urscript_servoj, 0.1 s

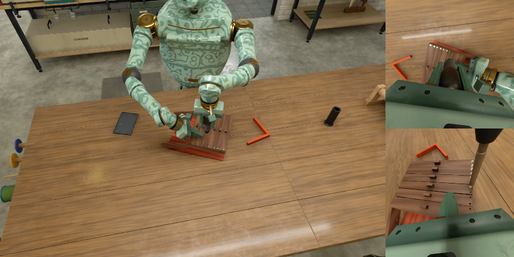R joints 84 11 -77 59 -87 73 -86, 590 72 92, -13 75 -64, 99 17 0, 0. L joints 102 9 -64 52 127 -141 -88, 642 108 228, 0 -1 -100, -4 -100 1, 34. Torso joints 226. Base. Camera 1370 120 1068, -64 -6 -77, -10 99 0
servoj([1.4626, 0.1882, -1.3379, 1.0234, -1.5146, 1.2692, -1.5085]) # right
rq_move(255) # right
servoj([1.7787, 0.1540, -1.1166, 0.9066, 2.2214, -2.4555, -1.5363]) # left
rq_move(176) # left
set_torso([0.226])
set_base([0.000, 0.000, 0.0000])

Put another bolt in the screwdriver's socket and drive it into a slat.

servoj([1.4898, 0.2298, -1.3329, 1.0761, -1.5124, 1.2904, -1.4841]) # right
rq_move(248) # right
servoj([1.8140, 0.1503, -1.1273, 0.8896, 2.2688, -2.4852, -1.5166]) # left
rq_move(255) # left
set_base([0.000, 0.000, -0.0005])
